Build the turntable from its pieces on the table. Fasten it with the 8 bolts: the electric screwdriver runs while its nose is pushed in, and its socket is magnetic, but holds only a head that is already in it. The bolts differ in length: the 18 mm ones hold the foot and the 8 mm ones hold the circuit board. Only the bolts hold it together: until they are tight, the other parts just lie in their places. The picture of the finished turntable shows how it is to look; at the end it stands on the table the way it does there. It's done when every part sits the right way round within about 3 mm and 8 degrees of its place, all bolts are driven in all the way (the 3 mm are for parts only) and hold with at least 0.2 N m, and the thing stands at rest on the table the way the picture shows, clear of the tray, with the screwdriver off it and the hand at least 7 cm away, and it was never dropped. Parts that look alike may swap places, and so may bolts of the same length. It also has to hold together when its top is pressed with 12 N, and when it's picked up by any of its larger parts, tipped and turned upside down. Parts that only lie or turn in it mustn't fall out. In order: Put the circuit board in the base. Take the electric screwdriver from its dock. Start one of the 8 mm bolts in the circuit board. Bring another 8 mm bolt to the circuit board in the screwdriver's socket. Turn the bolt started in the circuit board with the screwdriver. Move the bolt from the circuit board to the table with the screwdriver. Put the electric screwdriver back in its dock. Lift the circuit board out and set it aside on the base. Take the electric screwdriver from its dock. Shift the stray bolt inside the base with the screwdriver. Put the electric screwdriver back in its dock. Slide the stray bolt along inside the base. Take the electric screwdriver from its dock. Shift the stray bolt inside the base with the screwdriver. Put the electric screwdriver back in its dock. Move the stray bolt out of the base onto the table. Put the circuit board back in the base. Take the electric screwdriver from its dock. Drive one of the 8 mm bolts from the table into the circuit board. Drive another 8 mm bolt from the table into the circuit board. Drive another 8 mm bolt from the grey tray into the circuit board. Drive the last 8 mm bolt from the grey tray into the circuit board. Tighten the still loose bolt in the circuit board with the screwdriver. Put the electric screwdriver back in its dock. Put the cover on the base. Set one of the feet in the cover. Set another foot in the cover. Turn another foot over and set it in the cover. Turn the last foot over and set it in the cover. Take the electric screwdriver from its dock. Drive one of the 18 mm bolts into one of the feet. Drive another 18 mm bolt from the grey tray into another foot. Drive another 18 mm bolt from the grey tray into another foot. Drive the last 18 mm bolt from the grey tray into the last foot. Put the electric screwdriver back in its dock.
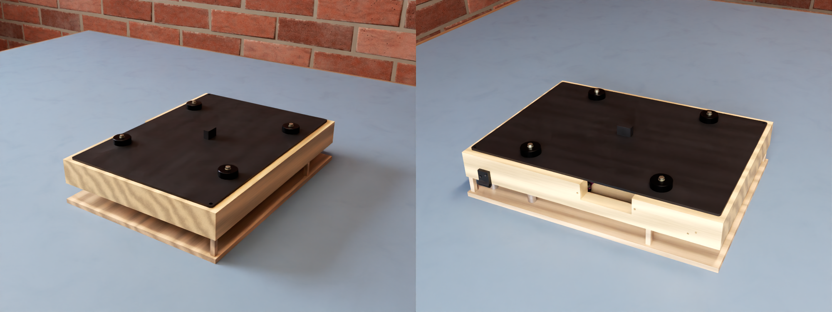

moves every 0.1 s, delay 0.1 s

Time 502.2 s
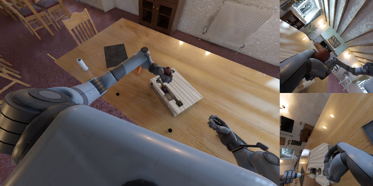C562 R594631280426498567554557562000t518539607i524550609m506543572r487541564e589574159 L538607322508496400400503492000t538441605i524463571m506464570r488468565e444601309 E521562

Li500493485m501490488r500489486
L499499500i500493485m501490488r500489486
Li500493485m501490488r500489487
Li500493485m501490488r500489487
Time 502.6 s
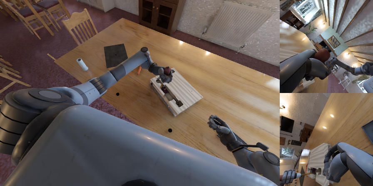C562 R594631280426498567554557562000t518539607i524550609m506543572r487541564e589574159 L538606322508496400400503492000t538441605i524463571m506465570r488468565e444601309 E521562

Li500493485m501490488r500489486
Li500493485m501490488r500489486
Li500493485m501490488r500489486
Li500493485m501490488r500489487
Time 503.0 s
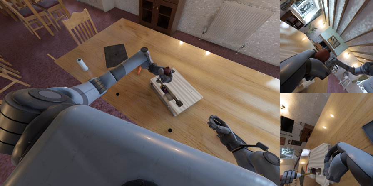C562 R594631280426498567554557562000t518539607i524550609m506543572r487541564e589574159 L538606322508496400400503492000t538441605i524463571m506465570r488468565e444601309 E521562

Li500493485m501490488r500489487
Li500493485m501490488r500489486
Li500493485m501490488r500489486
Li500493485m501490488r500489486
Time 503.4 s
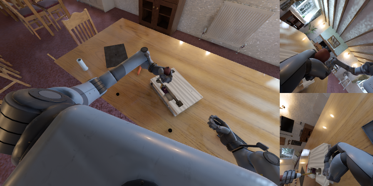C562 R594631280426498567554557562000t518539607i524550609m506543572r487541564e589574159 L538606322508496400400503492000t538441605i524463571m506465570r488468565e444601309 E521562

Li500493485m501490488r500489487
Li500493485m501490488r500489487
Li500493485m501490488r500489486
Li500493485m501490488r500489486
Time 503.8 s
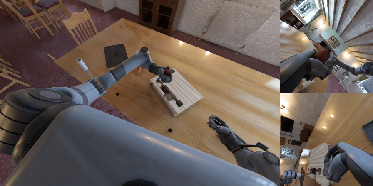C562 R594631280426498567554557562000t518539607i524550609m506543572r487541564e589574159 L538606322508496400400503492000t538441605i524463571m506465570r488468565e444601309 E521562

Li500493485m501490488r500489486
Li500493485m501490488r500489486
Li500493485m501490488r500489486
Li500493485m501490488r500489487
